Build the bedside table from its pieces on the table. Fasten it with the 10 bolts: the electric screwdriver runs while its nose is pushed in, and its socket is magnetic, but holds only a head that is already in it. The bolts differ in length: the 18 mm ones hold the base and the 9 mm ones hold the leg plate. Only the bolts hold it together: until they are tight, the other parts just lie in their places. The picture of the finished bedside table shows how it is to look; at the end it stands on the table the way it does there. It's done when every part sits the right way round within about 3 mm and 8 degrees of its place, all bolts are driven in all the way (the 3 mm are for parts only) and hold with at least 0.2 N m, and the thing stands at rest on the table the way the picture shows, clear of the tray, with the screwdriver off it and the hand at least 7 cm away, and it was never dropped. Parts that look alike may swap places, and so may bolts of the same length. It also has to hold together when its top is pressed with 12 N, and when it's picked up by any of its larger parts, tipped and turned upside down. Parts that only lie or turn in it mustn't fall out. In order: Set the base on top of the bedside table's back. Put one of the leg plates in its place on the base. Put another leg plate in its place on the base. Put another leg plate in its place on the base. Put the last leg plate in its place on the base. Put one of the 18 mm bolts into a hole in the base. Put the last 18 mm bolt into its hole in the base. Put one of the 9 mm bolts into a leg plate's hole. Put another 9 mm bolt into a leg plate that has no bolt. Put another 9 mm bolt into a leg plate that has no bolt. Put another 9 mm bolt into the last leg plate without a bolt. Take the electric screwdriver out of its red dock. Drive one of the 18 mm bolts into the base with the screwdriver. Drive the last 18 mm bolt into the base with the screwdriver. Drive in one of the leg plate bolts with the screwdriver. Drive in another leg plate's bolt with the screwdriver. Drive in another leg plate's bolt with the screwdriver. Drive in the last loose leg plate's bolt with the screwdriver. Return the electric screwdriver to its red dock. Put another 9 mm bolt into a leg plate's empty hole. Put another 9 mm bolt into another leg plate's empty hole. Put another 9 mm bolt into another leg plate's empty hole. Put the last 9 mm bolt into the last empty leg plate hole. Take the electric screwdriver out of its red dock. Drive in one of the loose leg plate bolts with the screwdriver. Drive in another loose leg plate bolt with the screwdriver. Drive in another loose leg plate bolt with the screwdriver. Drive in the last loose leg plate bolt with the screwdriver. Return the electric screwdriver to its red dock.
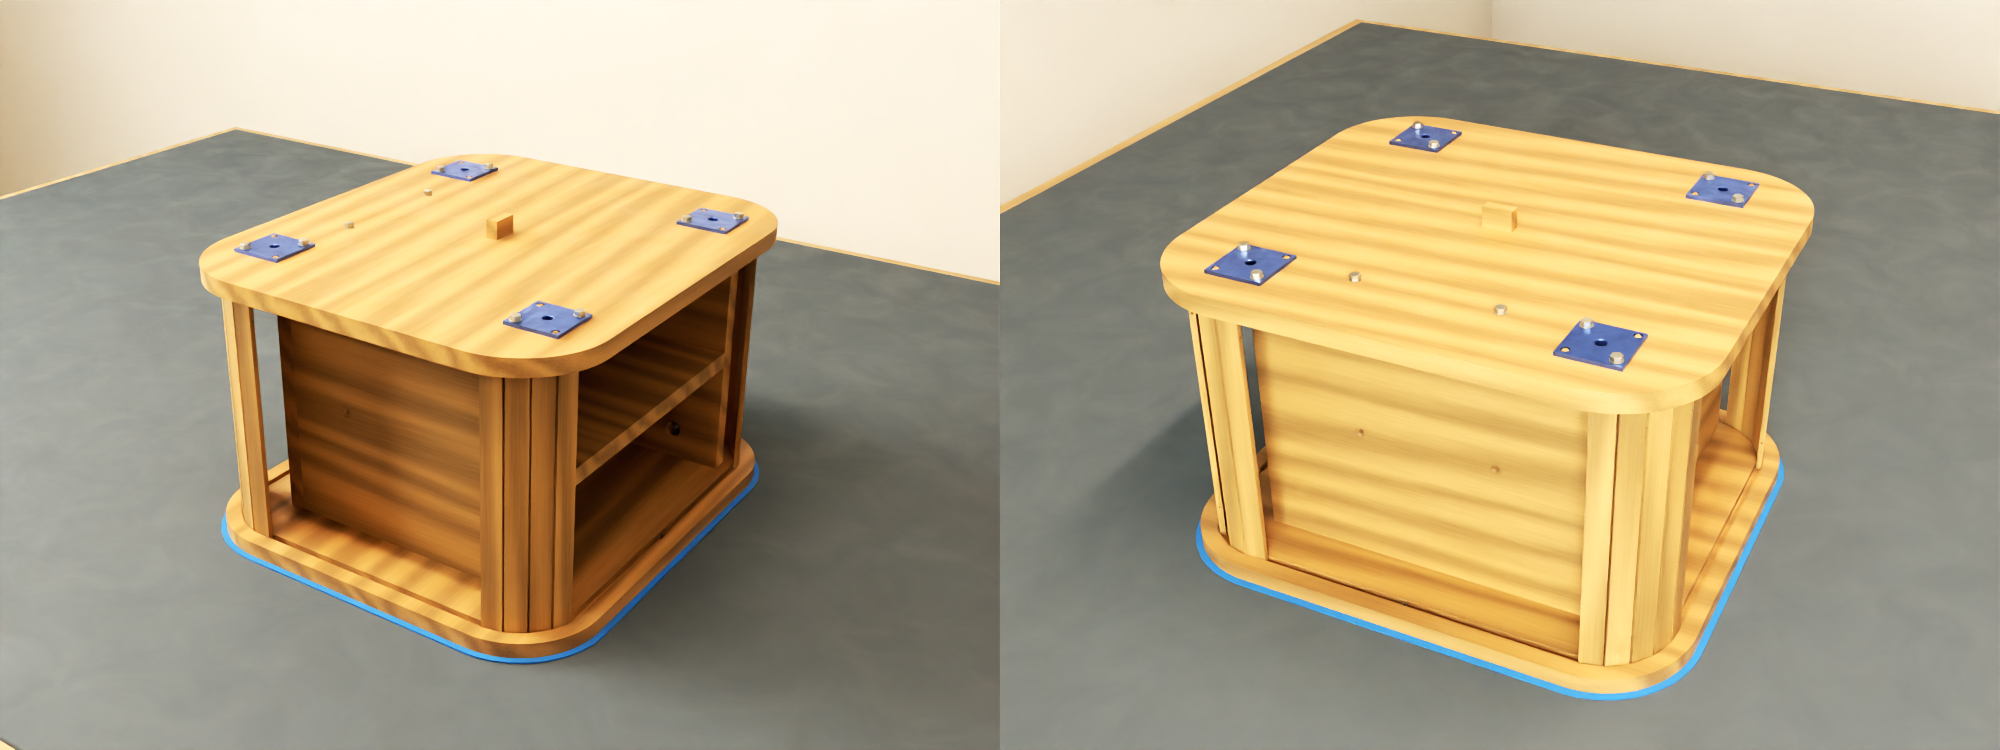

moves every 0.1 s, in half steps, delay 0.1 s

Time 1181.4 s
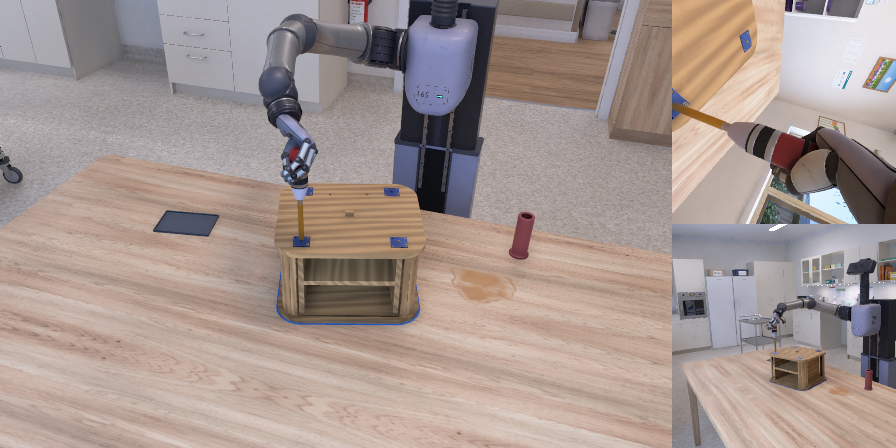C534 R478642494465562430588496453000t513540601i518542603m506541603r490540602e478611609

R487486517
R487492517
R489494516
hold
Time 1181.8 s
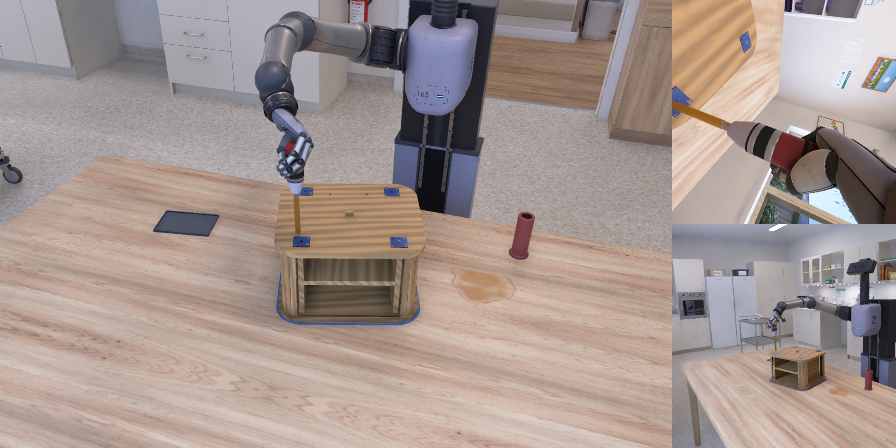C534 R476641497465562430588496453000t513540601i518542603m506541603r490540602e477611611

hold
hold
hold
hold
hold
R503496503
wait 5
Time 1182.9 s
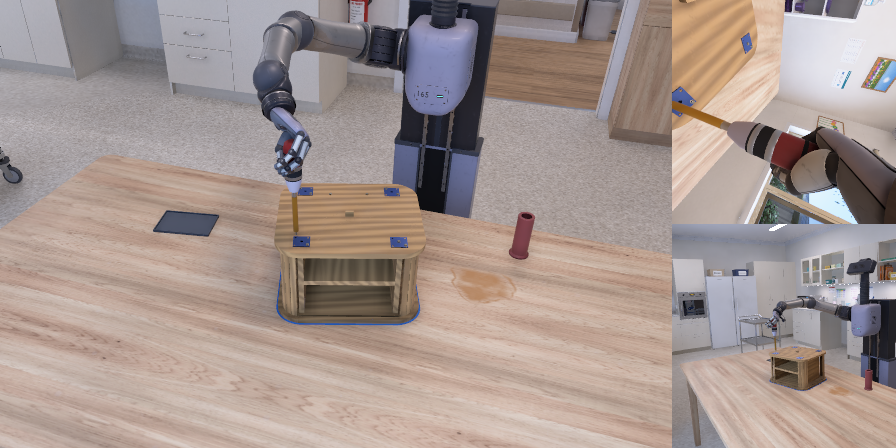C534 R475641497465562430588496453000t513540601i518542603m506541603r490540602e476610612

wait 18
R503498503
R503498503498500501500
R503500503
R503500503
R503500503
R503500503
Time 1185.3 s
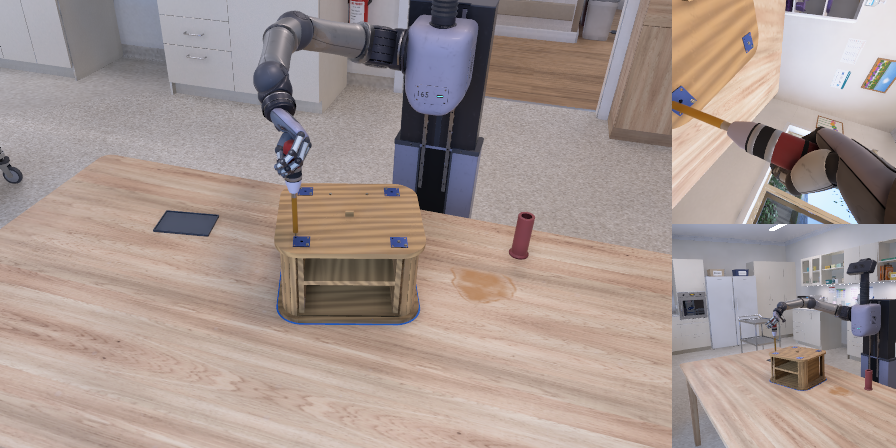C534 R475641497465561429588496453000t513540601i518542603m506541603r490540602e476611612

R503502503
R503502503
R503502503
R503502503
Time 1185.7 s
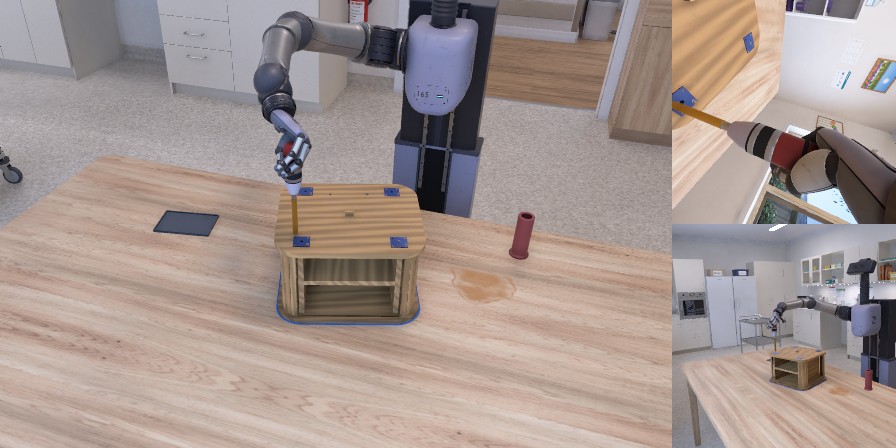C534 R475642497465561429588496453000t513540601i518542603m506541603r490540602e476611612

hold
hold
hold
hold
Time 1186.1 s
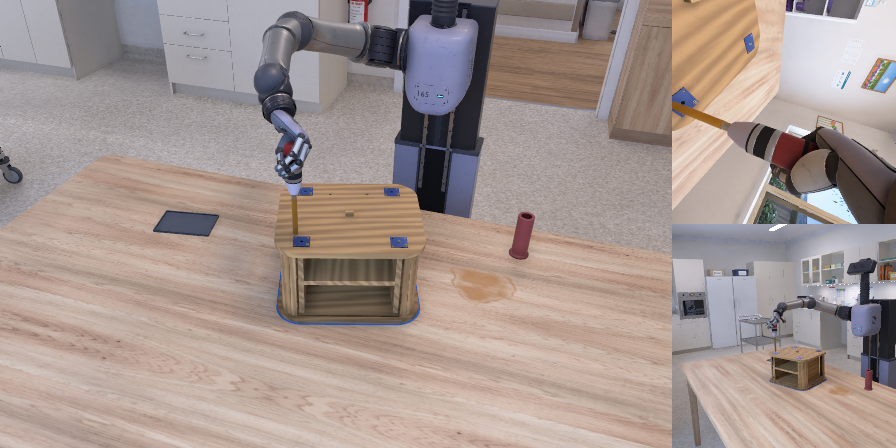C534 R475642498465561429588496453000t513540601i518542603m506541603r490540602e476611612

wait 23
R501500496
R500502492
R501502490
hold
R502504494
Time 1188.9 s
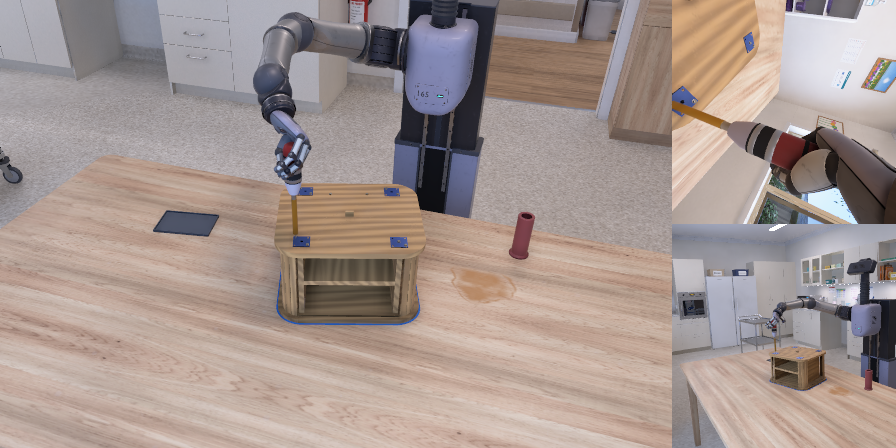C534 R475642497465561429588496453000t513540601i518542603m506541603r490540602e476612611

R501506496
R501508496
R501510496
R501510498
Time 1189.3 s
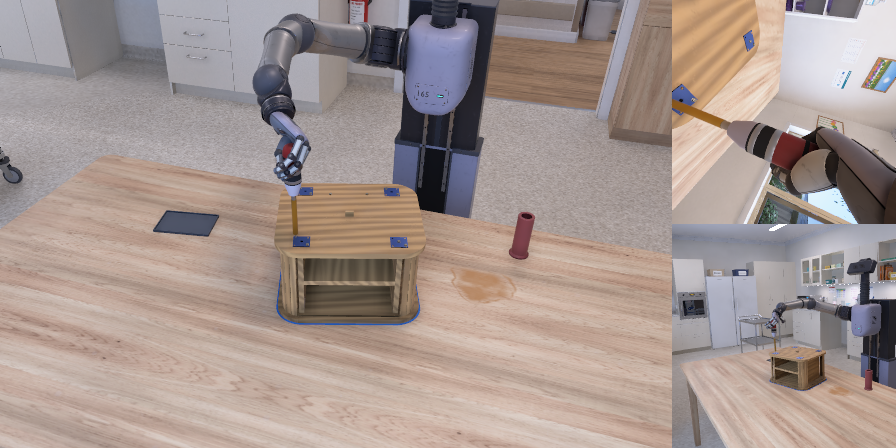C534 R475642496465561429588496453000t513540601i518542603m506541603r490540602e477612610

hold
hold
hold
hold
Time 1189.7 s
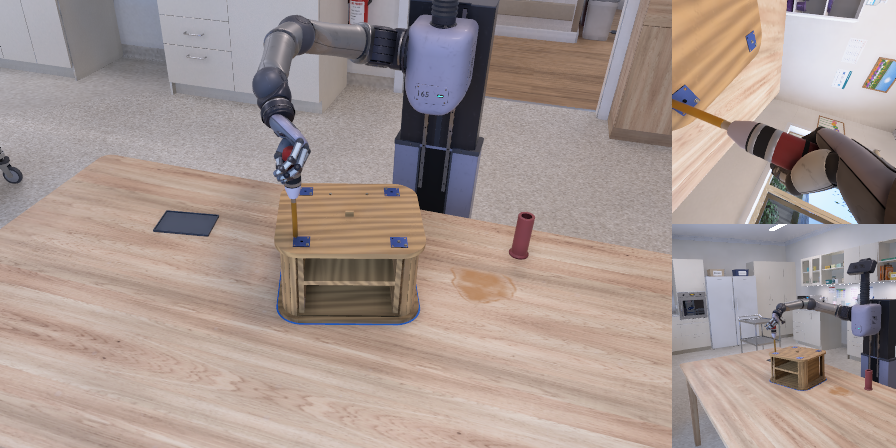C534 R475643496465562429588496453000t513540601i518542603m506541603r490540602e477613610

hold
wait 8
R503502503
R505504505
R506504508
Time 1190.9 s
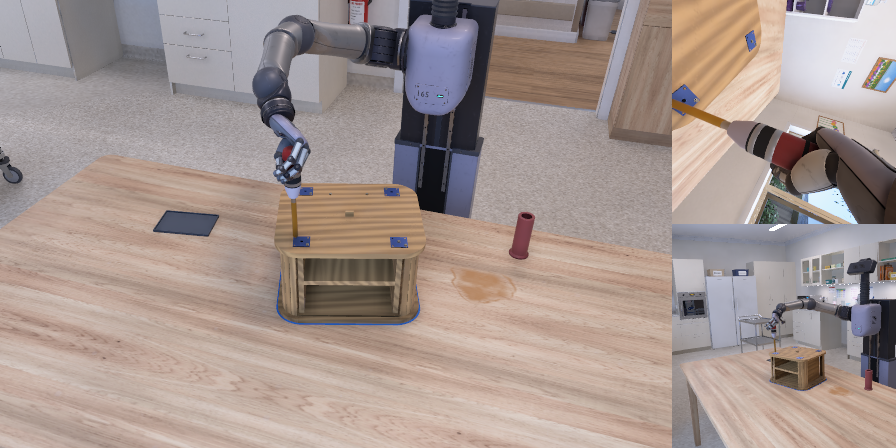C534 R475643496465561429588496453000t513540601i518542603m506541603r490540602e476613610

R507506510
hold
R505506505
R503506503m498493496
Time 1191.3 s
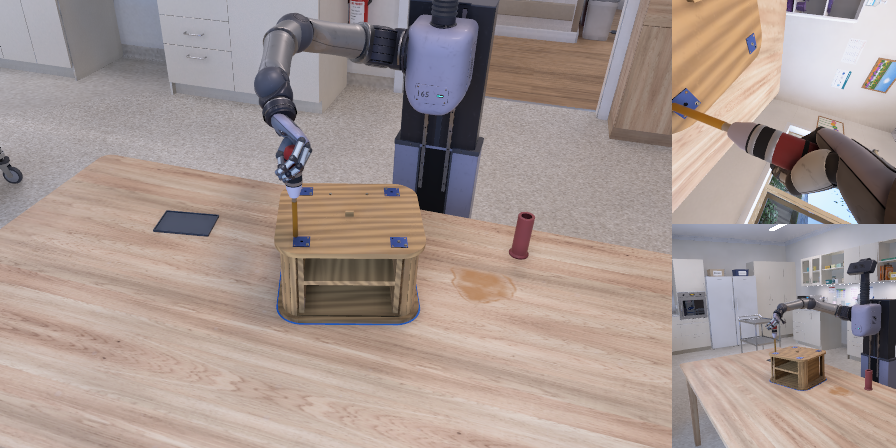C534 R476644497465561429588496453000t513540601i518542603m506540603r490540602e476612612

hold
R502506501
Rt509523487
R500506500
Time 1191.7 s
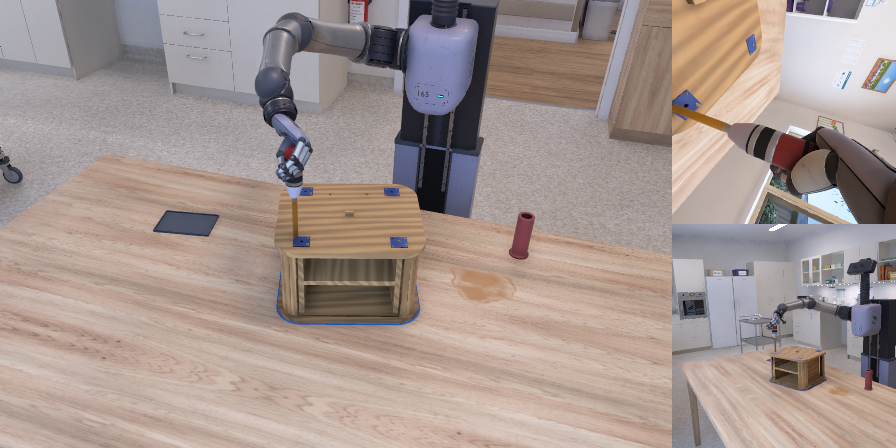C534 R476644498465561429588495453000t511541601i517540602m502539603r490540602e475612612

hold
R502508499
hold
Rt510524486
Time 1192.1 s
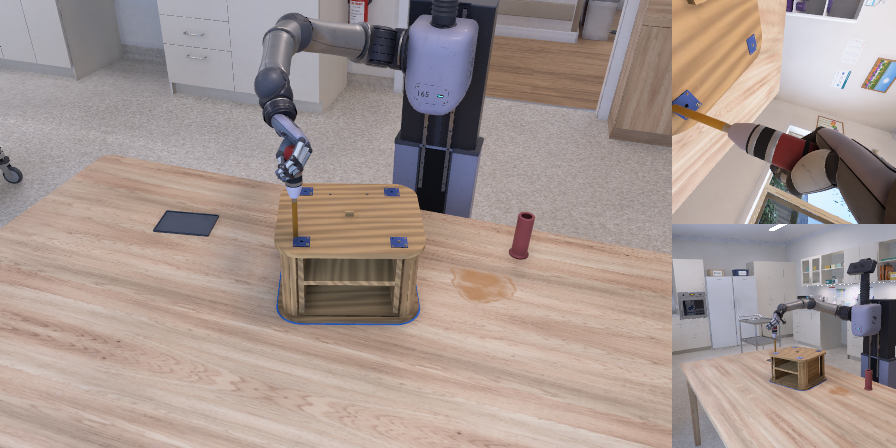C534 R476644498465561429588495453000t511540601i517540602m502539603r490540602e475612612

hold
hold
hold
R502508501
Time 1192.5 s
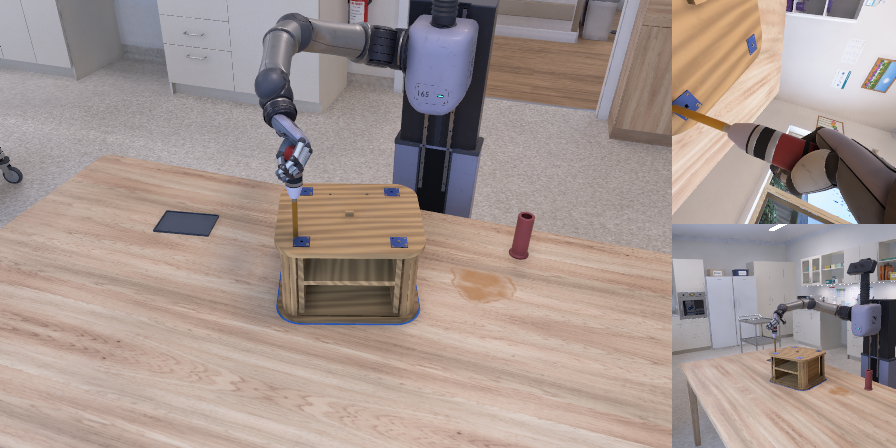C534 R476644498465561429588495453000t511541601i517540602m502539603r490540602e475612612

hold
hold
R501506498
hold
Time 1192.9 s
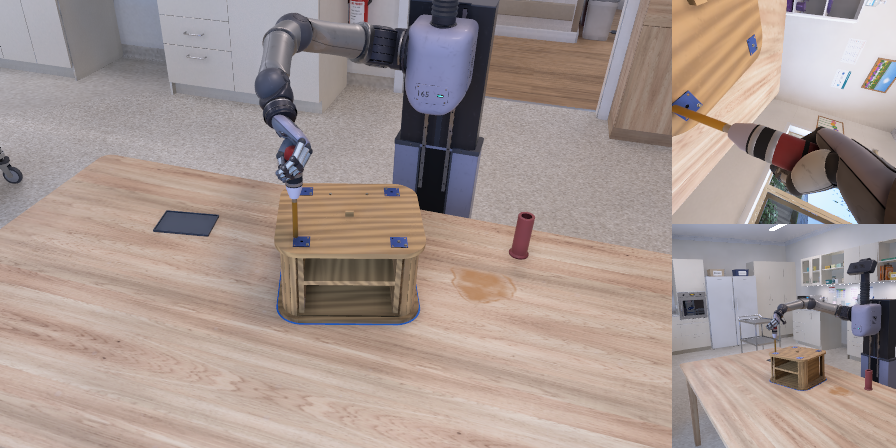C534 R476644498465561429588495453000t511541601i517540602m502539603r490540602e475612612

hold
R502508499
hold
hold
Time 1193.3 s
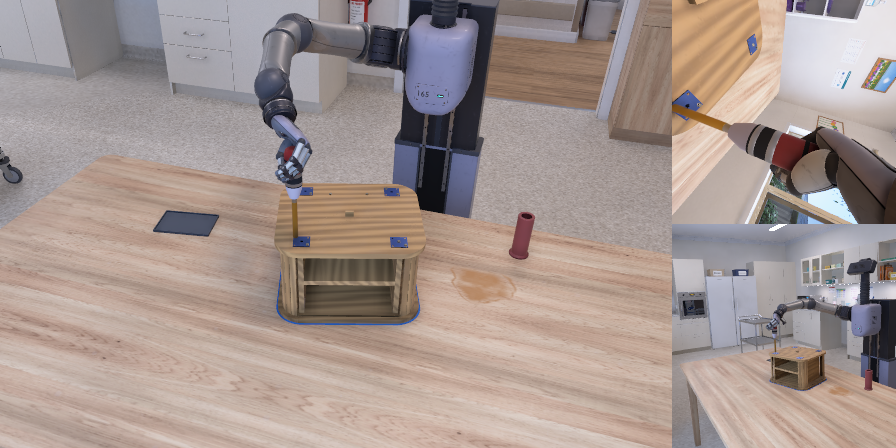C534 R476645498465561429588495453000t511541601i517540602m502539603r490540602e475612612

hold
hold
hold
Rt511524486
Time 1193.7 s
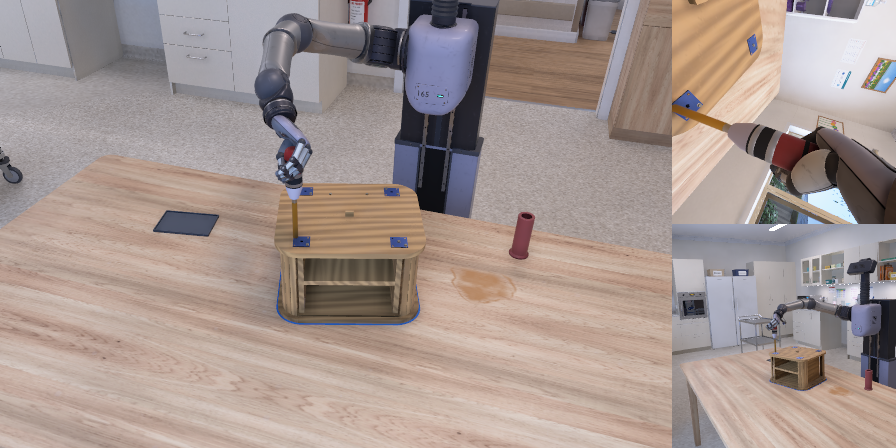C534 R476645498465561429588495453000t511541601i517540602m502539603r490540602e475612612

hold
R502508501
hold
hold
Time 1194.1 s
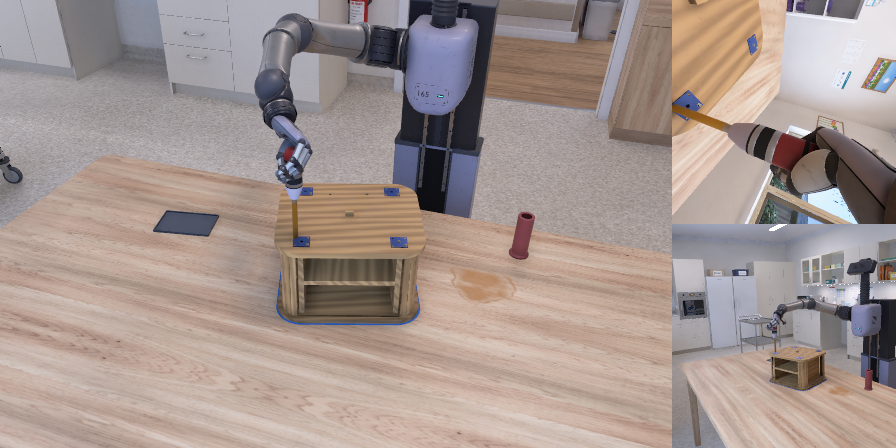C534 R476645498465561429588495453000t511541601i517540602m502539603r490540602e475612612

hold
hold
hold
Rt511524485
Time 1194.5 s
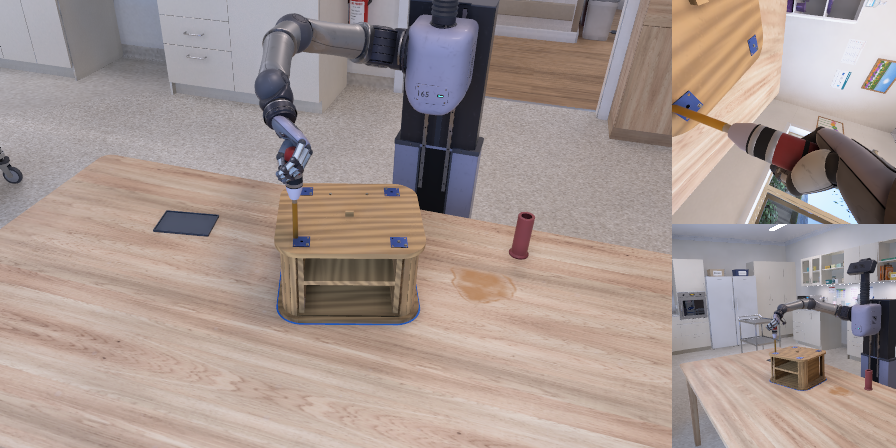C534 R476645498466561429588495453000t511541601i517540602m502539603r490540602e475613612

hold
hold
hold
Rt511524486
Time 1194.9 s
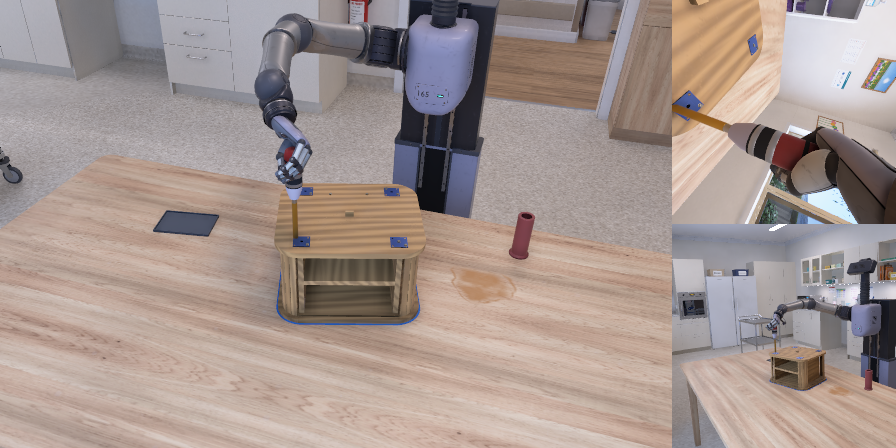C534 R476645498465561429588495453000t511541601i517540602m502539603r490540602e475612612

hold
Re505492497
R502508499502500501500
R504510501512498495500
R504512501524498488500t512525485
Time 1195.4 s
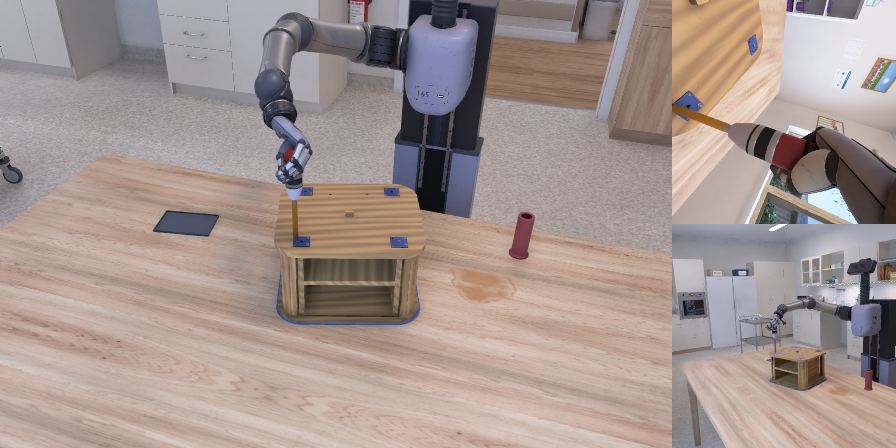C534 R476645498466563430588495453000t511541601i517539602m502539603r490540602e476611612

R505516504534498483500
R507516504536498481500
hold
hold
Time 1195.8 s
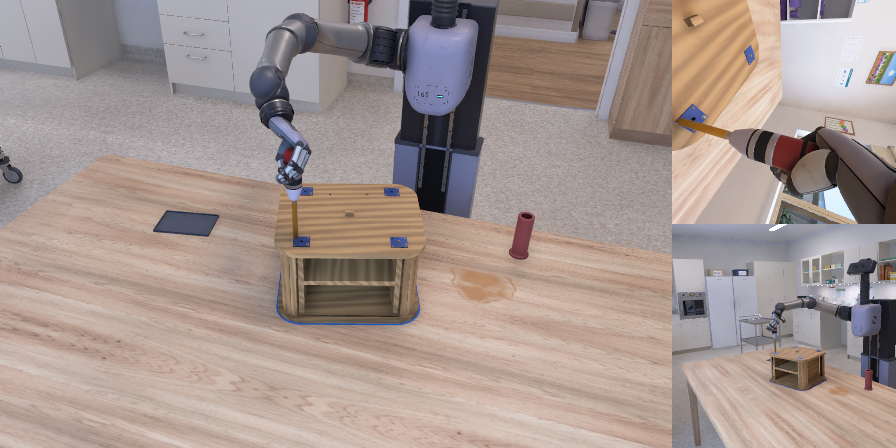C534 R476647498472575441588495453000t511540601i517539602m502539603r490540602e480611606

R503506503499500502500i499479486
R503504503488500507500
R502502501480500511500
R502500501478502512500
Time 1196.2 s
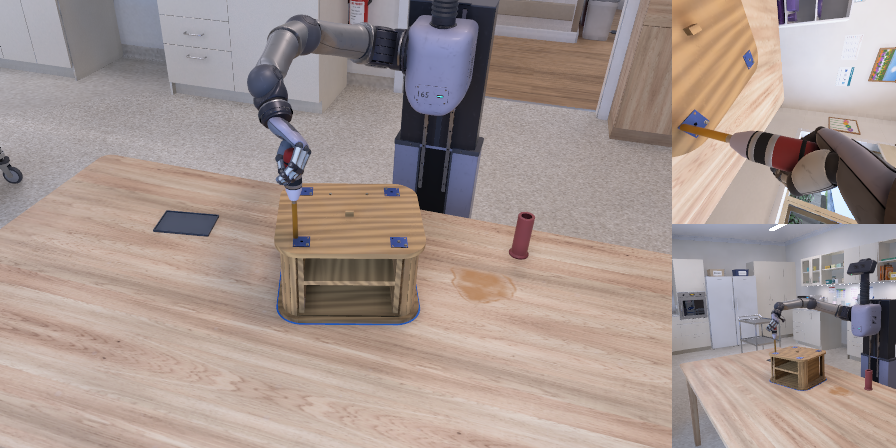C534 R476647498471573438588495453000t511541601i517540602m502539603r490540602e479611608

hold
hold
hold
hold
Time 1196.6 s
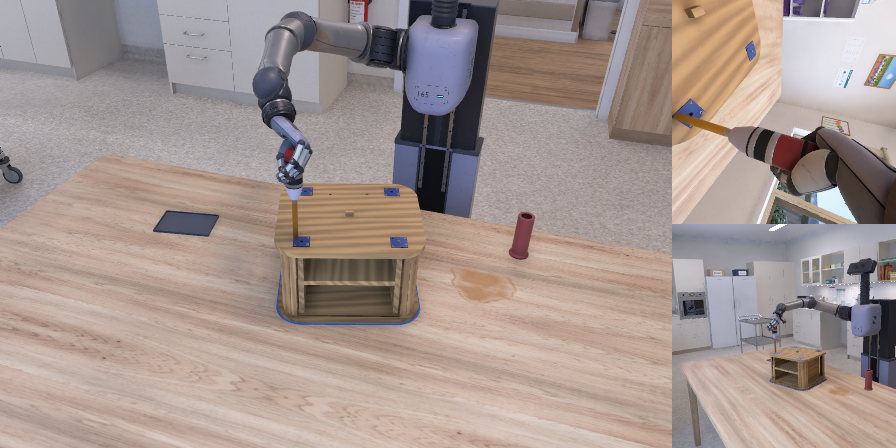C534 R476646498467566433588495452000t511541601i517540602m502539603r490540602e477611610

hold
hold
Rt512525484
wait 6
R502504499
R500498500
R502490501
R504476501
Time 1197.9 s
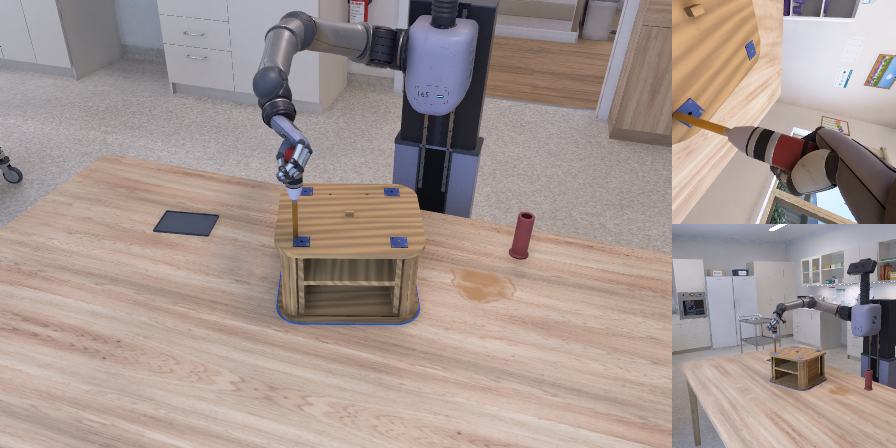C534 R476645498467567433588495452000t511541601i517540602m502539603r490540602e477610610

R519468499t513525485
R551466498
R586470497
R616484495t513525484
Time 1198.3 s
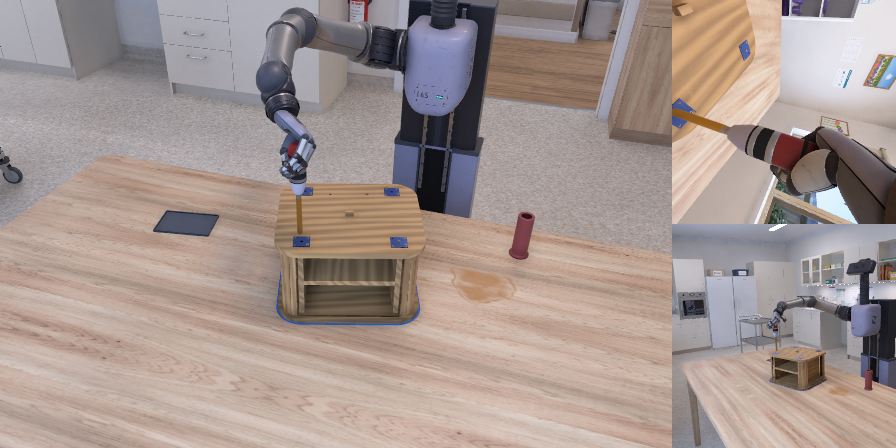C534 R481641497467566433588496453000t511541601i517540602m502539602r490540602e479606610

R629494491
R638498489
R640498491
R641496494
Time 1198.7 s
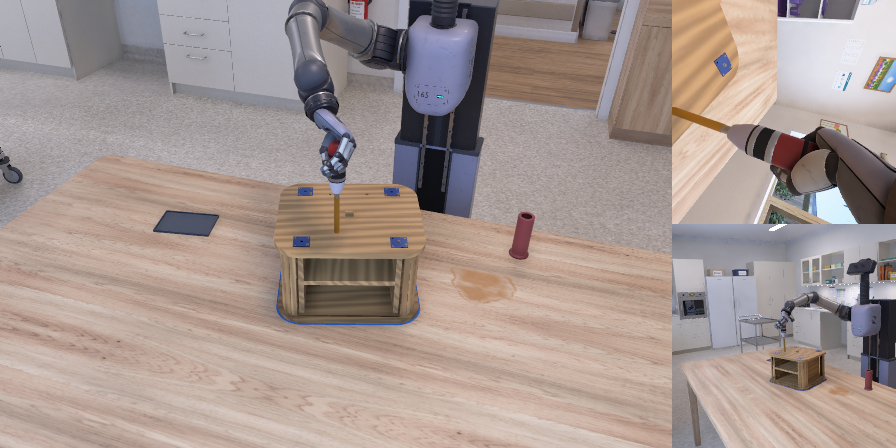C534 R502641496467566433588496452000t511541601i517540602m502539602r490540602e487598608

R638496495
R631496493
R615496491
R587502493
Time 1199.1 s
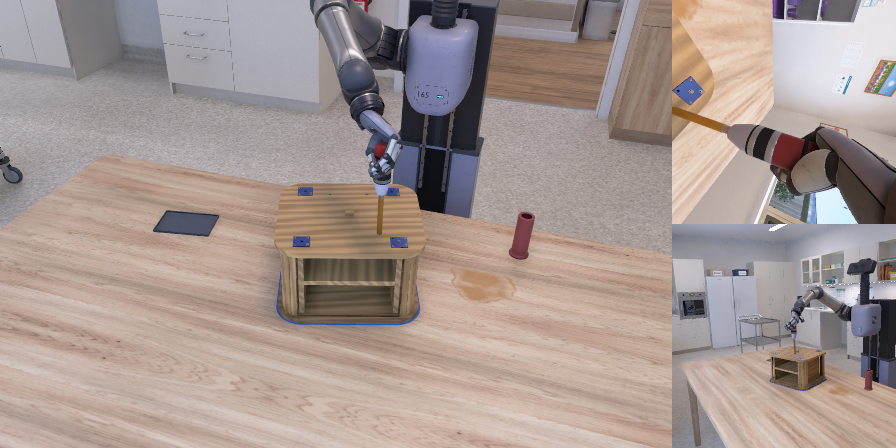C534 R524641494467566433588496452000t511541601i517540602m502539602r490540602e500591604

R557504497
R529504500
hold
hold
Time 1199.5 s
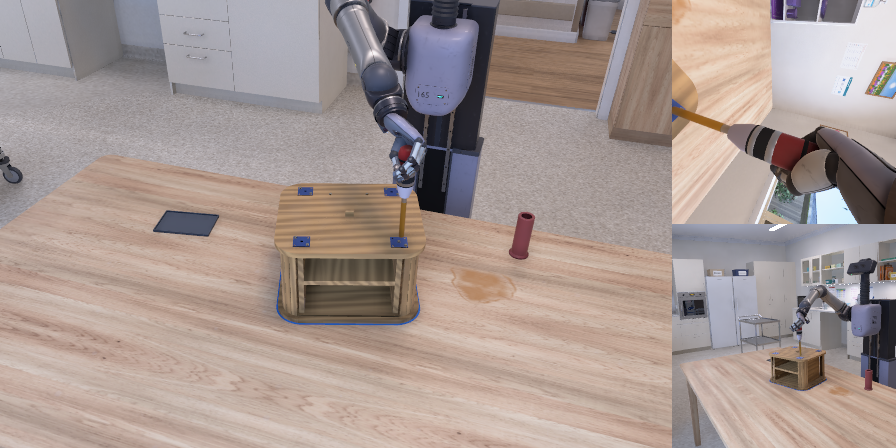C534 R529642494467566433588496452000t511541601i517540602m502539602r490540602e506590602

hold
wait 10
R500496500
R499498498
R500498494
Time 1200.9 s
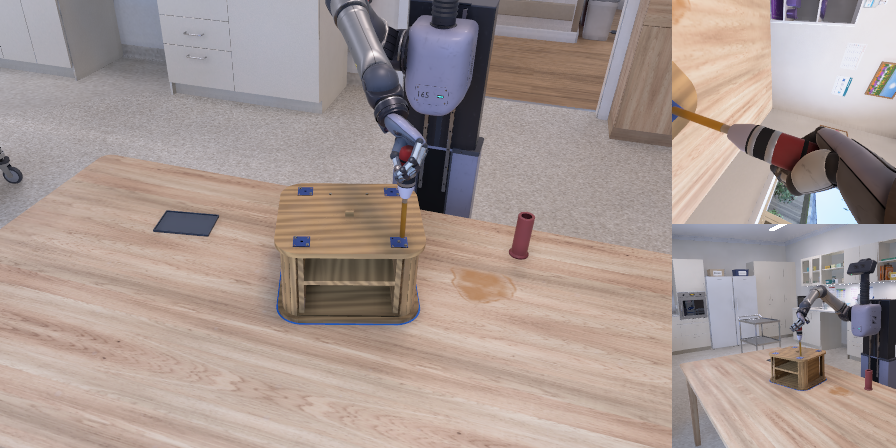C534 R529642493467566433588496452000t511541601i517540602m502539602r490540602e505590602

R500498494
hold
R502498501i499479486
hold
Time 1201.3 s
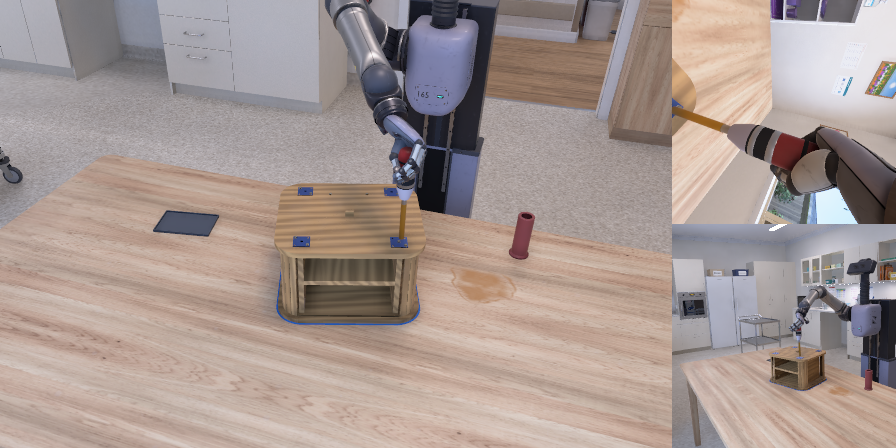C534 R528642492467566433588496452000t511541601i517540602m502539602r490540602e505591601

hold
hold
hold
hold
hold
hold
hold
hold
Rt513526483
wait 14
R503498505498500499500
R502500509498500501500
R498502514496500501500
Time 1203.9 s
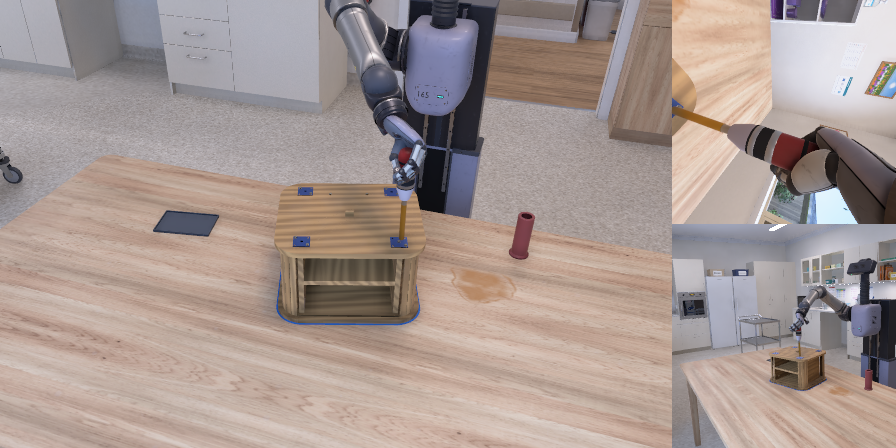C534 R528642492467566432588495452000t511541601i517540602m502539602r490540602e505591601

R498502514496500501500
R500502515
R502502509
R500502506
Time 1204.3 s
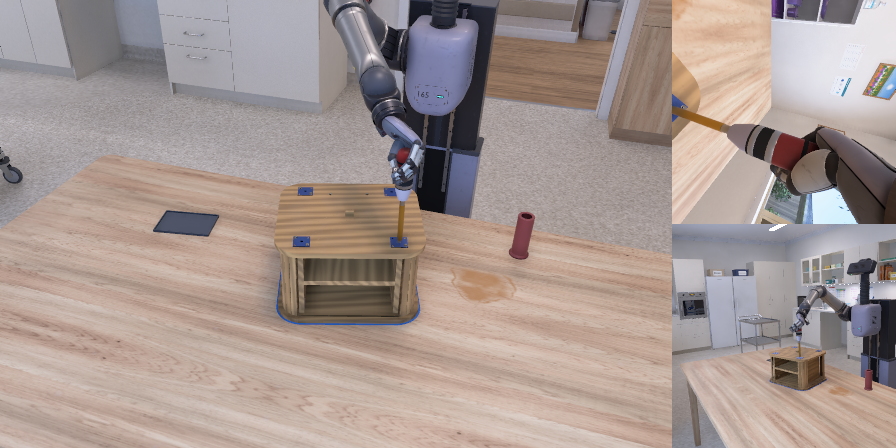C534 R528643494467564431588495453000t511541601i517540602m502539602r490540602e505590602

R501502502
R501504502
hold
R503502503
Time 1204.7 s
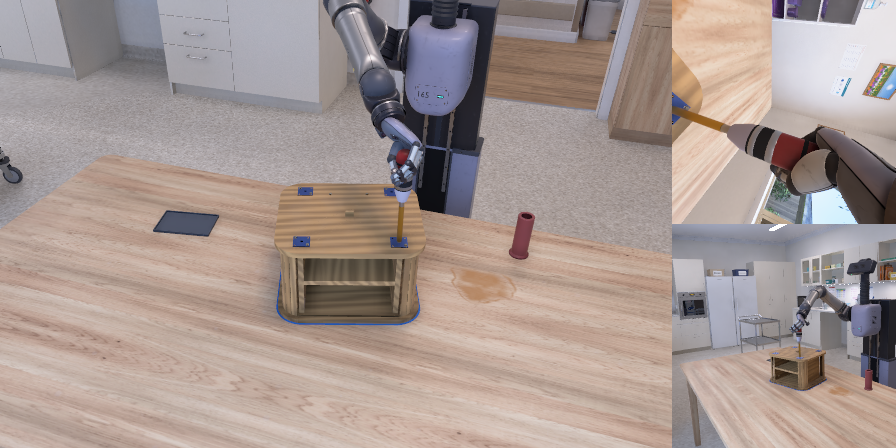C534 R528644494467564431588495452000t511541601i517540602m502539602r490540602e504590602

R503502503
R503504503
R501502502
R503504503t514526483
R501506502i499480487
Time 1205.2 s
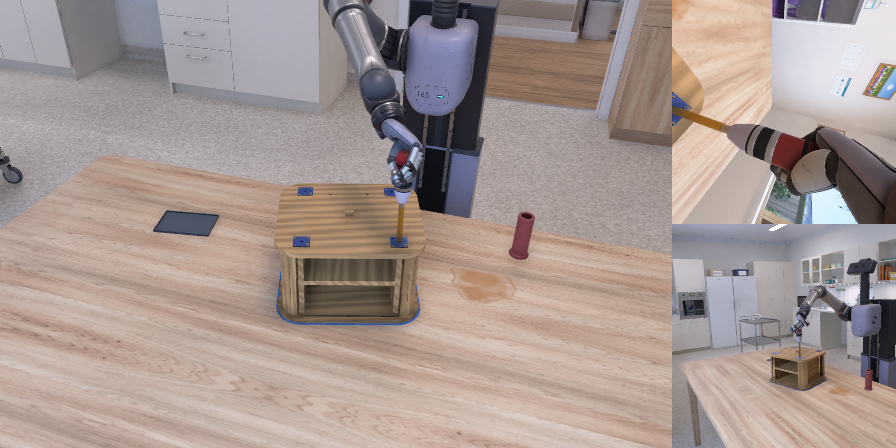C534 R528645494467564431588495452000t511541601i517540602m502539602r490540602e504590602

R502510501
R502512501
R502512501
R502512501499500502500
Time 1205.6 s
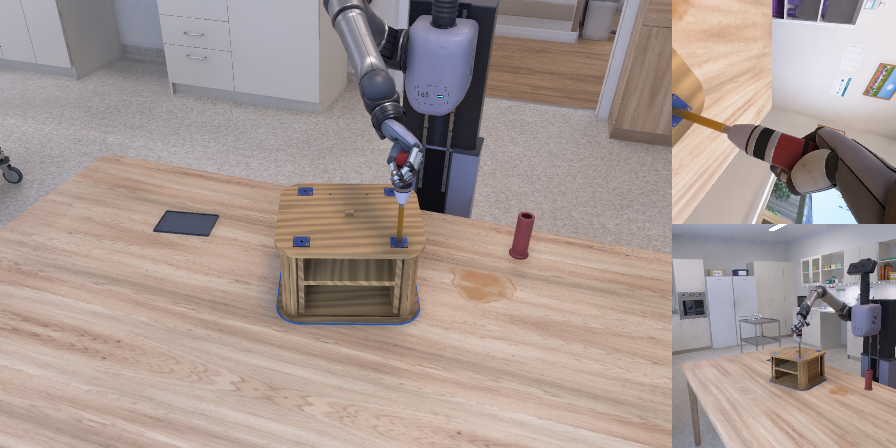C534 R528645494467564431588495452000t511541601i517540602m502539602r490540602e504591602

hold
hold
hold
hold
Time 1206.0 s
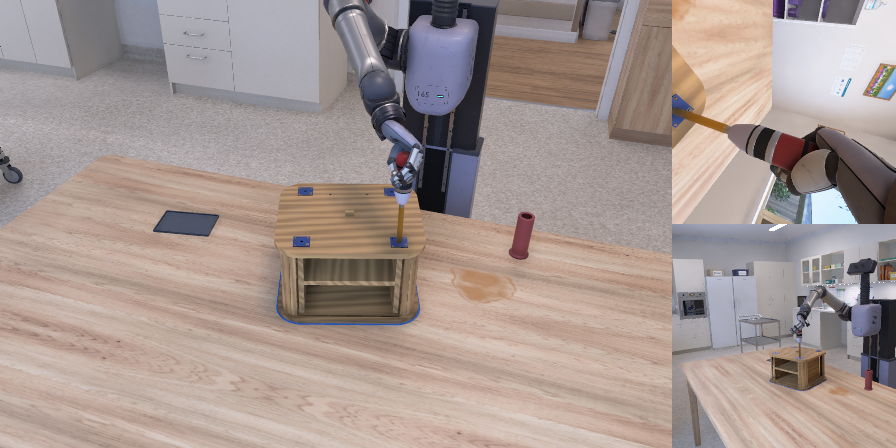C534 R528645495466564431588495452000t511541601i517540602m502539602r490540602e504591602

hold
R501506498
R501504498
R502498499
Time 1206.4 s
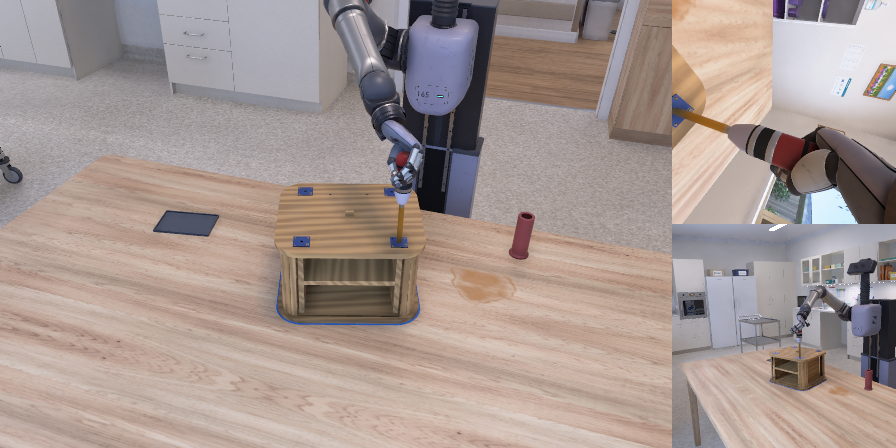C534 R528645494466564431588495453000t511541601i517540602m502539602r490540602e504591602

R502492499
R502484499
R502480501
R499476502
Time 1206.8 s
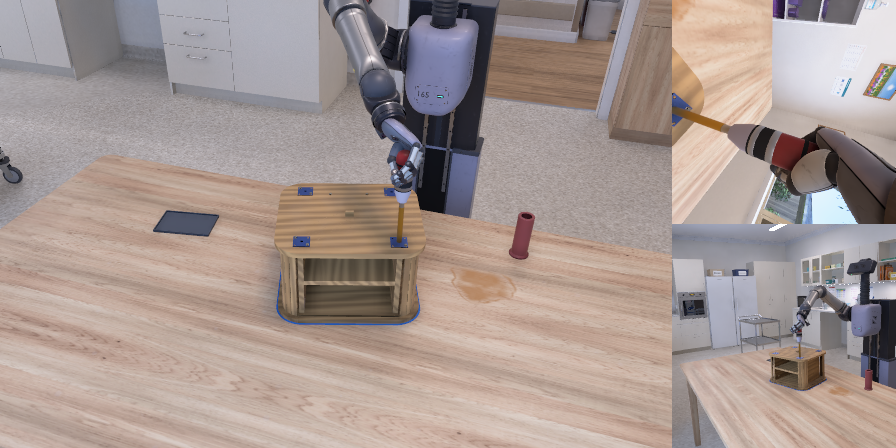C534 R528644494466564431588495453000t511541601i517540602m502539602r490540602e505590602

R497476510
R491482516
R488490520
R486494519
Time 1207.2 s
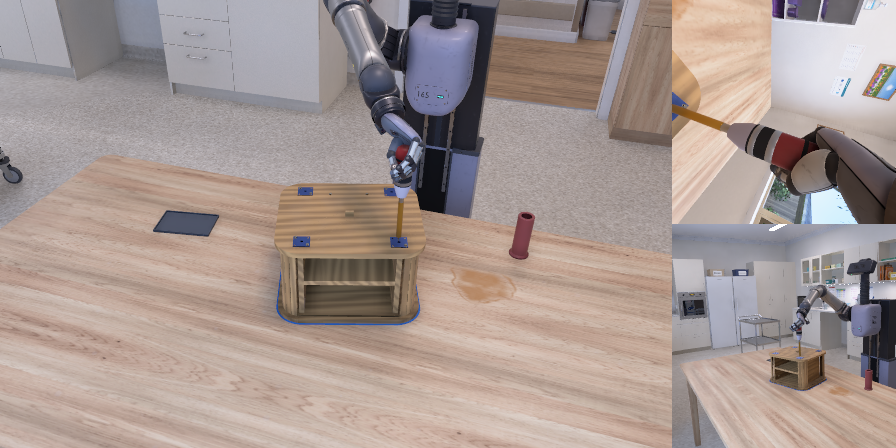C534 R527642495466564431588495453000t511541601i517540602m502539602r490540602e503589604

R487494515
hold
hold
hold
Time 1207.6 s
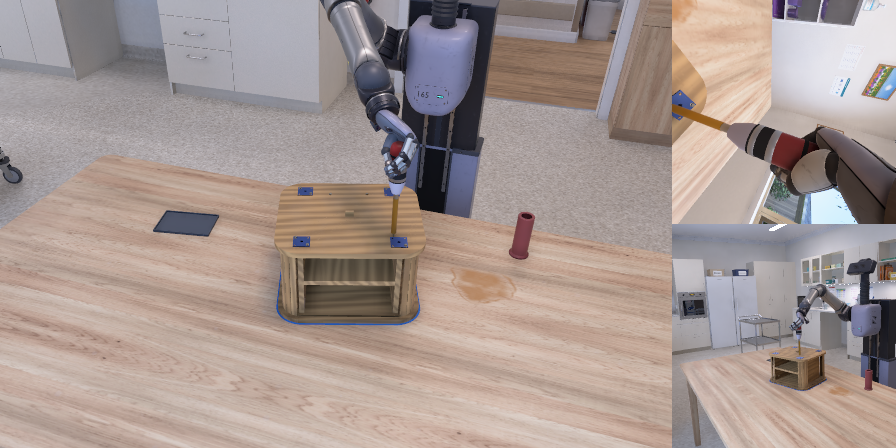C534 R525641497466564431588495452000t511541601i517540602m502539602r490540602e502588606

hold
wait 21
R503498503498500499500
R503500503
R503500503498500501500
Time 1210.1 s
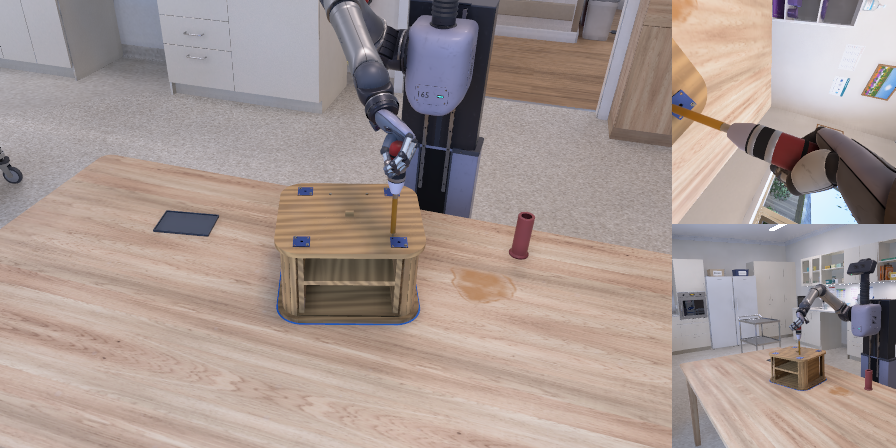C534 R525641497466563430588495453000t511541601i517540602m502539602r490540602e502588606

R503500503
R503500503
R503502503
hold
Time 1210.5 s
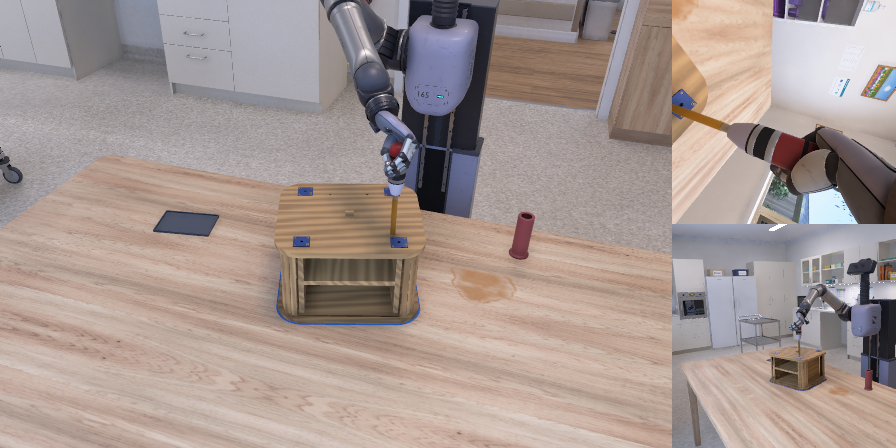C534 R525642497466562430588495453000t511541601i517540602m502539602r490540602e502588606

R501502502
R501502502
hold
hold
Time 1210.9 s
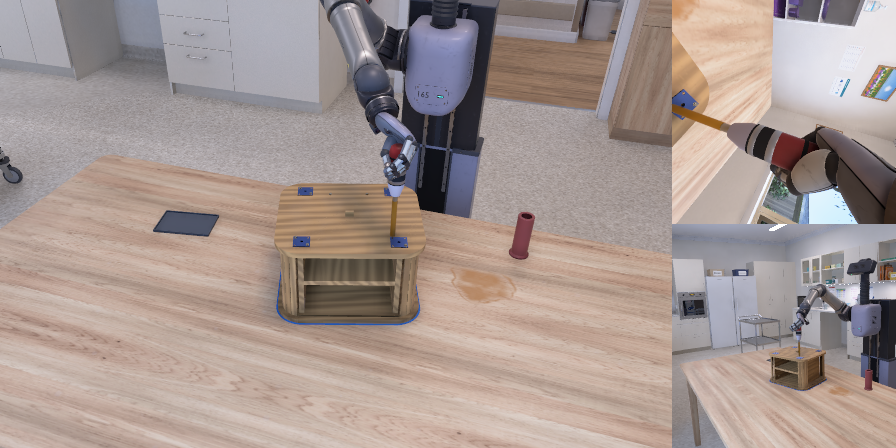C534 R525643497466563430588495453000t511541601i517540602m502539602r490540602e502588605

hold
hold
Rt514526482
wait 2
R504498501
R504502501
R504506501
R501510502
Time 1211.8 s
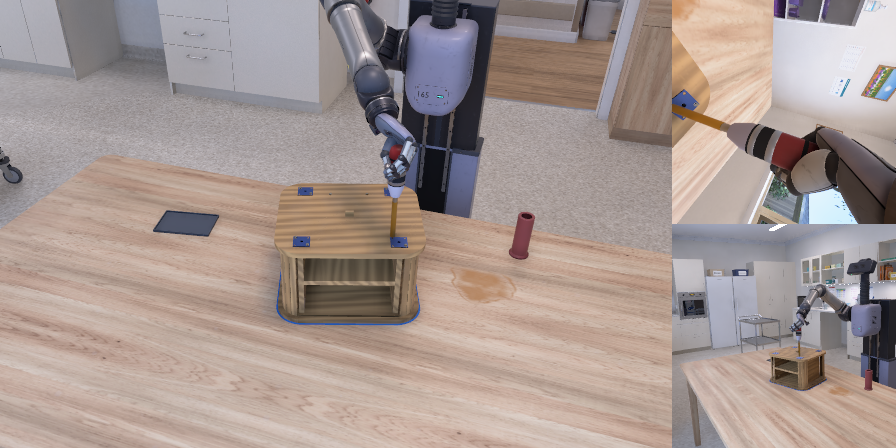C534 R525643497466562430588495453000t511541600i517540602m502539602r490540602e502588605

R501512502
R501514502
Rt514526483
R502508501
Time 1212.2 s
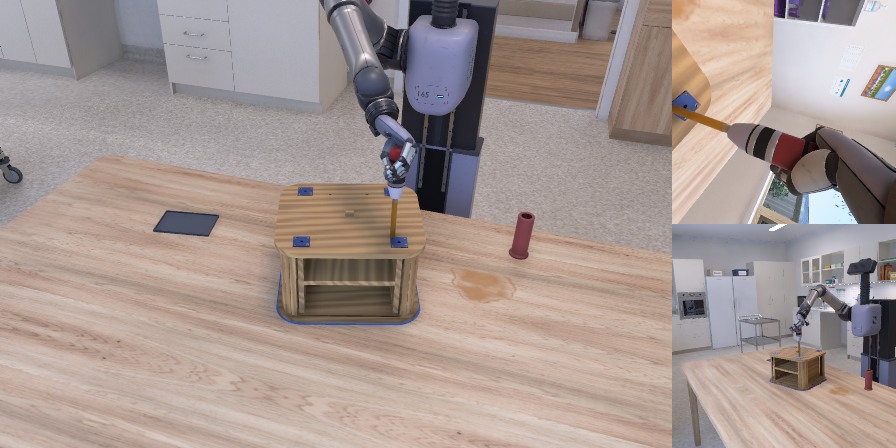C534 R525644497466563430588495453000t511541600i517540602m502539602r490540602e502589605

R502508501
hold
hold
R502510501
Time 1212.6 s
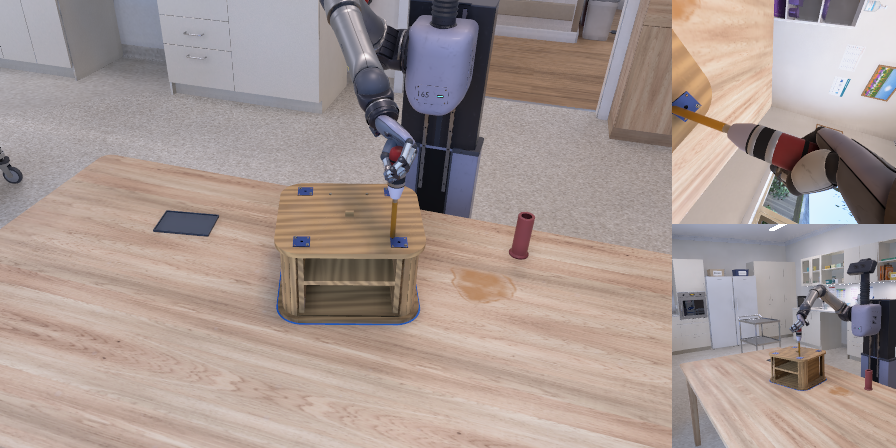C534 R525644497466563430588495453000t511541600i517540602m502539602r490540602e502589605

hold
hold
hold
hold
